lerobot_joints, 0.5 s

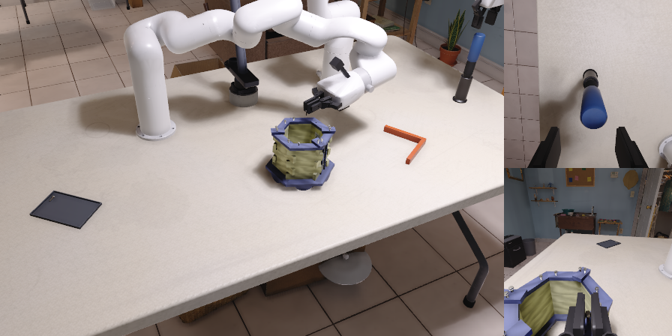R joints 84 77 -44 43 -18 130 120, 379 41 934, 13 -98 -14, -99 -14 2, 6. L joints -5 -11 -48 115 -8 72 -44, 305 697 1045, 0 0 -100, 10 -99 0, 56. Camera 1307 -566 1572, -72 33 -62, 42 91 0
{"right_j1.pos": 84.0, "right_j2.pos": 76.6, "right_j3.pos": -44.1, "right_j4.pos": 42.7, "right_j5.pos": -17.5, "right_j6.pos": 130.0, "right_j7.pos": 120.2, "right_grip.pos": 7, "left_j1.pos": -4.9, "left_j2.pos": -11.0, "left_j3.pos": -47.6, "left_j4.pos": 115.5, "left_j5.pos": -8.4, "left_j6.pos": 71.9, "left_j7.pos": -43.5, "left_grip.pos": 63}

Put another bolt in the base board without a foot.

{"right_j1.pos": 83.4, "right_j2.pos": 77.7, "right_j3.pos": -43.9, "right_j4.pos": 42.1, "right_j5.pos": -16.8, "right_j6.pos": 129.4, "right_j7.pos": 121.5, "right_grip.pos": 0, "left_j1.pos": -4.9, "left_j2.pos": -11.0, "left_j3.pos": -47.6, "left_j4.pos": 115.4, "left_j5.pos": -8.4, "left_j6.pos": 71.9, "left_j7.pos": -43.5, "left_grip.pos": 63}
